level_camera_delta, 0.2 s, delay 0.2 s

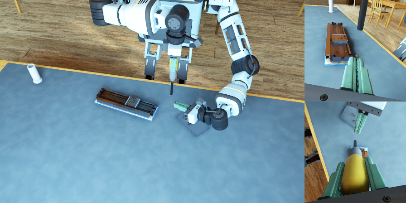R 78 692 774, -1 100 0, -12 0 -99, 34. L 106 915 752, -78 25 58, 61 10 78, 2. Base. Camera 1013, -1 76 65, 100 1 0

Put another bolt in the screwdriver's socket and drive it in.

R500499500500500500466 L484491515516497501498 B500500500
